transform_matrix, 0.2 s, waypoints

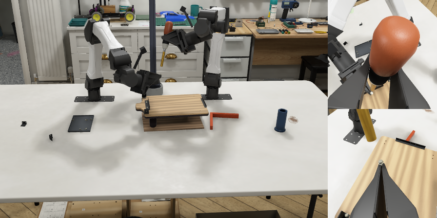R 290 18 212, -36 84 -40, 85 47 23, 2. L 219 48 361, -14 -91 -38, -84 31 -43, 30. Camera 1876 -40 835, -90 5 -44, 5 100 0
right matrix: -0.384 0.849 -0.361 0.290 0.258 0.475 0.841 0.018 0.886 0.230 -0.402 0.212; gripper: 0.002
left matrix: -0.516 -0.845 -0.142 0.219 -0.260 0.313 -0.914 0.048 0.816 -0.435 -0.381 0.361; gripper: 0.030

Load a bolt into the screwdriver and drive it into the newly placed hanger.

right matrix: -0.384 0.849 -0.362 0.290 0.258 0.475 0.841 0.018 0.886 0.230 -0.402 0.212; gripper: 0.000
left matrix: -0.500 -0.855 -0.138 0.221 -0.275 0.308 -0.911 0.047 0.821 -0.418 -0.389 0.359; gripper: 0.020
